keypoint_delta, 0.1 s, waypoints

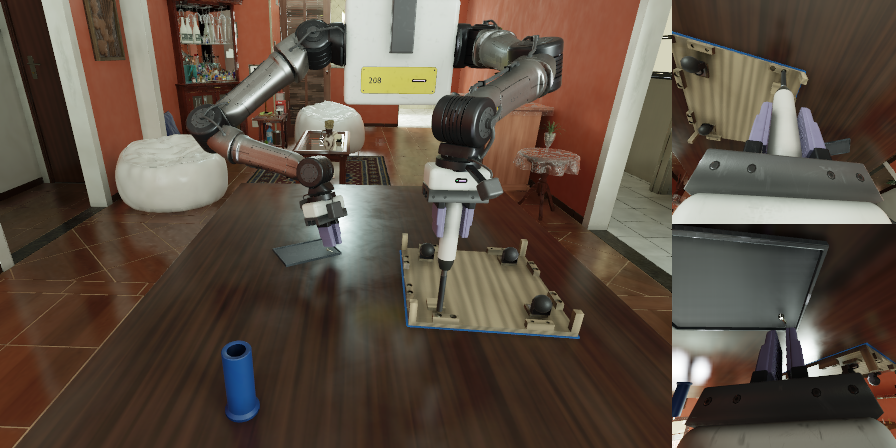R -7 428 911, 23 94 -25, 73 0 69, 9. L 192 267 625, -1 100 -3, -100 -1 1, 30. Base. Camera 466, 0 39 92, 100 -1 0

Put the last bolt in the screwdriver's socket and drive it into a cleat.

R500500500496500496503500503 L500487500528499499471499499 B500500500
